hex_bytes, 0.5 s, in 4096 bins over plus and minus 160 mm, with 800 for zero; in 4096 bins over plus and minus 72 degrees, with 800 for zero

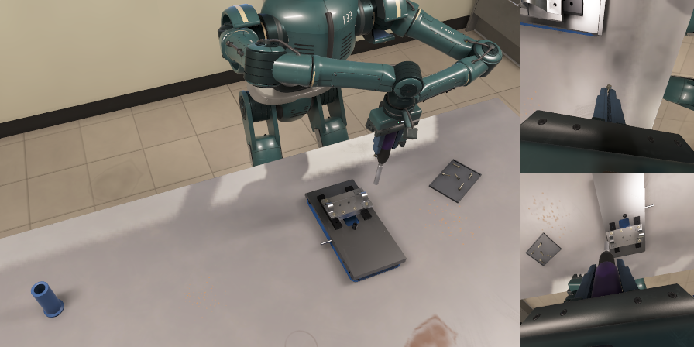R 303 821 816, -1 100 6, -93 1 -36, 35. L 352 1010 972, -13 99 -5, -27 1 96, 3. Base. Camera 1091, 0 75 66, 100 0 0

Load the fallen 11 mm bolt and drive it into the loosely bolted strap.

6ED5F36907FD7F6800FFF8904BB64E858D2F788FF4800800800
